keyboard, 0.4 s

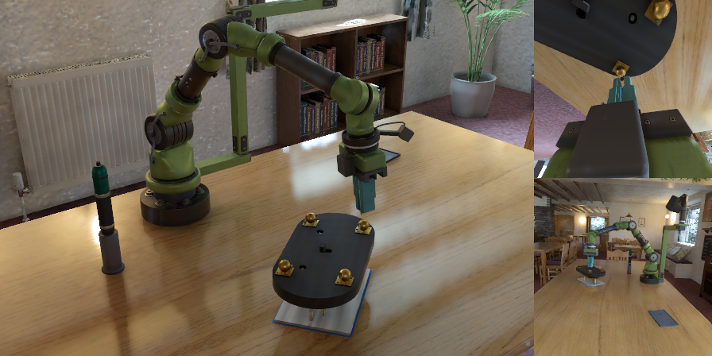R 181 559 1094, 11 99 5, -38 0 92, 6. Camera 718, -1 42 91, 100 2 0

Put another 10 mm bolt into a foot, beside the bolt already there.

> d20 f20 w6 k4 q3 j9 x6
